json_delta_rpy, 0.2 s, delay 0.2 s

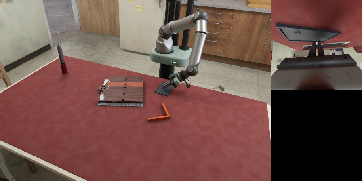R 509 145 792, 24 -74 -62, 95 31 0, 6. Base. Camera 1688 443 1616, -75 -32 -58, -40 92 0

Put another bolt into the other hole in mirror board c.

{"arm": {"position": {"x": 9.6, "y": -15.3, "z": 10.7}, "rotation": {"roll": 7.7, "pitch": 2.5, "yaw": -1.7}, "grip": 0.00}}
